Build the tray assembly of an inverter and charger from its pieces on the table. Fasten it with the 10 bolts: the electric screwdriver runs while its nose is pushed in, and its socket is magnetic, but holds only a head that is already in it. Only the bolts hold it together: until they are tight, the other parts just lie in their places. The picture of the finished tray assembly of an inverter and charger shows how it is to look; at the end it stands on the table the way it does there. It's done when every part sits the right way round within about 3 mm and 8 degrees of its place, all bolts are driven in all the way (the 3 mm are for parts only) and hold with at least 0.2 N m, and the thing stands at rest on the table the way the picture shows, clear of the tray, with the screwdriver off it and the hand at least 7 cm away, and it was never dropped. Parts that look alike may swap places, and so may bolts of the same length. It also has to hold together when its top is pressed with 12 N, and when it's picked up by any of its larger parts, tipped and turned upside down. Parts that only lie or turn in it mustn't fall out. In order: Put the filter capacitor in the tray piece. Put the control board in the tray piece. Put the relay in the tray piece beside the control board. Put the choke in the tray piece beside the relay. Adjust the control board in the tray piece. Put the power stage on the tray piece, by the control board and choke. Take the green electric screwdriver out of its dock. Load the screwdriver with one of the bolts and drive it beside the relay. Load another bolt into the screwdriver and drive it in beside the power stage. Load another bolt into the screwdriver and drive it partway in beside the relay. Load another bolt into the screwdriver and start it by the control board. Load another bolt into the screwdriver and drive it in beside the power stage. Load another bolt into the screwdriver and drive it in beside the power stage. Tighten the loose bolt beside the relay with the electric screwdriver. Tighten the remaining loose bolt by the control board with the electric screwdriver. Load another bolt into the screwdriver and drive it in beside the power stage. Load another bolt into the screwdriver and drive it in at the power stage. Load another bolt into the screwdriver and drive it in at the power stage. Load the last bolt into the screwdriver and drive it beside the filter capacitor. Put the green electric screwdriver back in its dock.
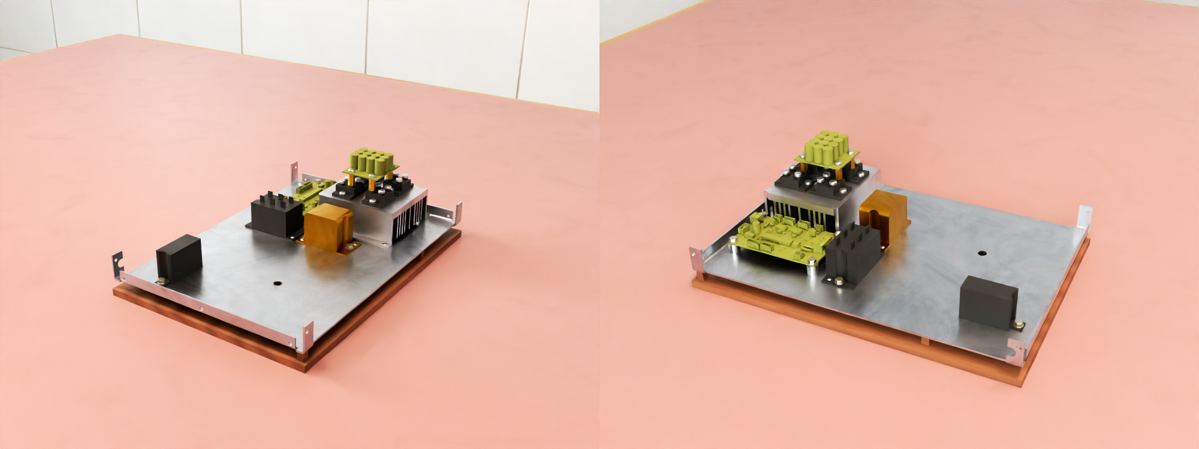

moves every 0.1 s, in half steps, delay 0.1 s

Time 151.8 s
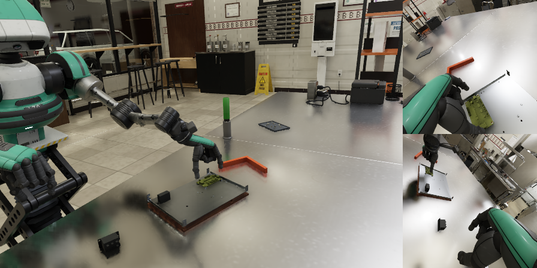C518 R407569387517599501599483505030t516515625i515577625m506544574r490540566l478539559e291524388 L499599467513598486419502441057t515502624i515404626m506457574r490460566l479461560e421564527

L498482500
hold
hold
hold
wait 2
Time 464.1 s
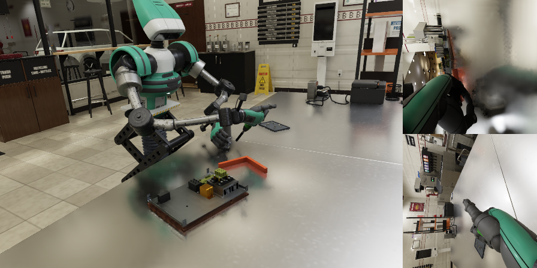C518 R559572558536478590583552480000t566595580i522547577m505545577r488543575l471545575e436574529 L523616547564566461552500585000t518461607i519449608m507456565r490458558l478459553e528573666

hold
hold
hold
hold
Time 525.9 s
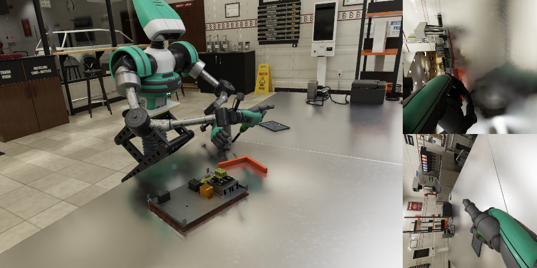C518 R553571549536480591582553479000t566595580i522546577m505544577r489542575l471545575e432574527 L523616547564566461552500585000t518461606i520449608m507456566r490458559l478459553e528573667

R482506480
R489508494
R493506503
R495504503
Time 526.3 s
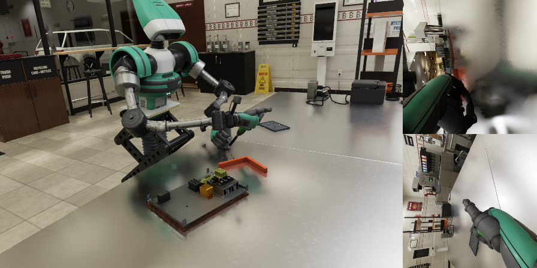C518 R551573547536480591582553479000t566595580i522546577m505544577r489542575l471545575e430574527 L523616547564566461552500585000t518461606i520449608m507456566r490458559l478459553e528573667

R495506505498500500500
R495508505
R494510507500500500500
R494510509
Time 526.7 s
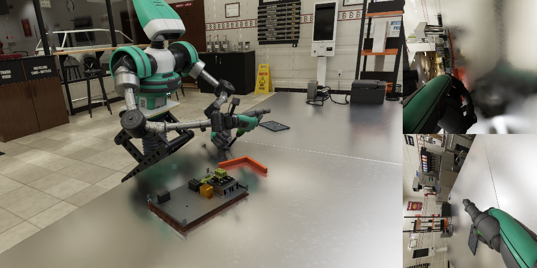C518 R550575548536480591583552479000t566595580i522546577m505544577r489542575l471545575e429575528 L523616547564566461552500585000t518461606i520449608m507456566r490458559l478459553e528573667

R494510511
R492512511 L500498500
R492512509
hold
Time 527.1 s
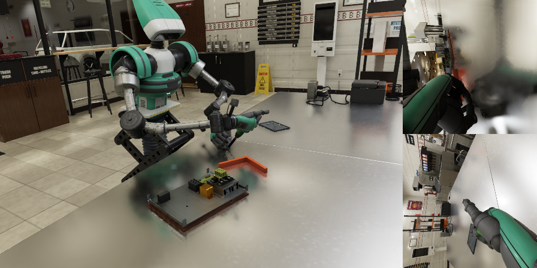C518 R549576549535481592583552479000t567595580i522546577m505544577r489542575l471545575e428576528 L522616548564566461552500585000t518462606i520449608m507456566r490458559l478459553e528574667

hold
hold
R499508504
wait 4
R497506505
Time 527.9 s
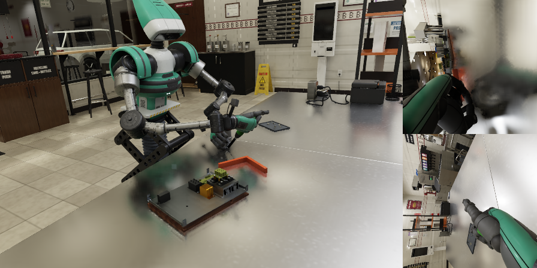C518 R549576550535481592583552479000t567595580i522546577m505544577r489542575l471545575e428576528 L522616548564566461552500585000t518462606i520449608m507456566r490458559l478459553e528574667

hold
R495508503
R498504498
R504496493
R506492491e505494495
R506492491
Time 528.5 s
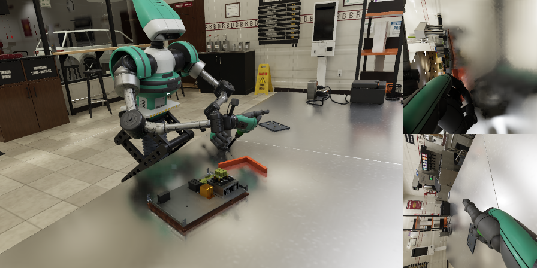C518 R550575548535480592583552479000t566595580i522546577m505544577r489542575l471545575e429575527 L522616547564566461552500585000t518462606i520449608m507456566r490458559l478459553e528574667

R508488491
R509484496 Li500503498
R509482496
R509484496
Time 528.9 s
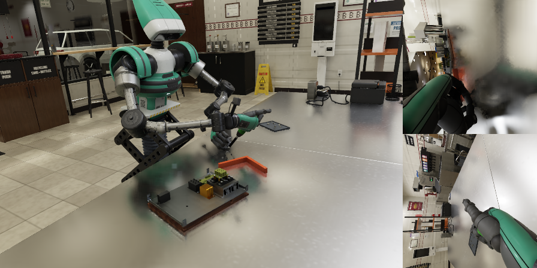C518 R552573547536479591583552479000t566595580i522546577m505544577r489542575l471545575e430574527 L523616547564566461552500585000t518462607i519449607m507456565r490458559l478459553e528573667

R507490495 L498502500
hold
hold
L500500502
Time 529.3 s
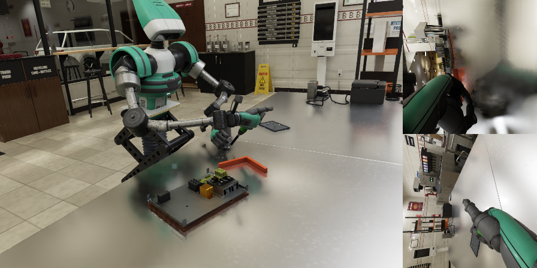C518 R553572546536479591583552479000t566595580i522546577m505544577r489542575l471545575e432574527 L523616547564566461552500585000t517462607i519449607m507456565r490458559l478459553e528574667

hold
Lt501496498
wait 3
R504496503
R509496508
R518496514
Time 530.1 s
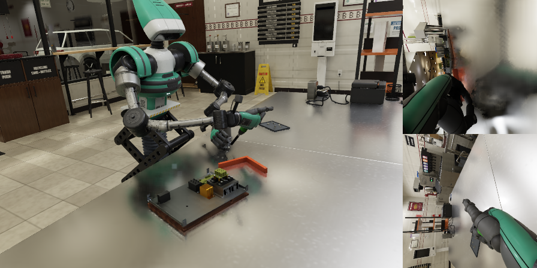C518 R554571547536479591583552479000t566595580i522546577m505544577r489542575l471545575e432574527 L523616547564566461552500585000t517462606i519449607m507456565r490458559l478459553e528574667

R523496519
R525494528
R521494535
R513496535
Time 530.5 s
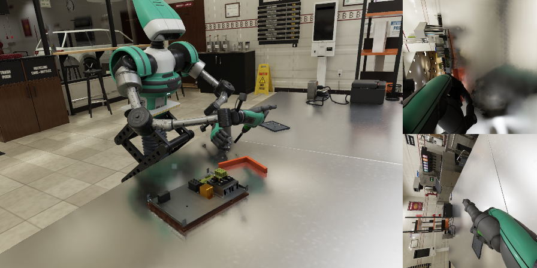C518 R559570553536479591583552479000t566595580i522546577m505544577r489542575l471545575e436574529 L523616547564566461552500585000t518462606i519449607m507456565r490458559l478459553e528574667

R504500531
R500500522
R497498516
hold
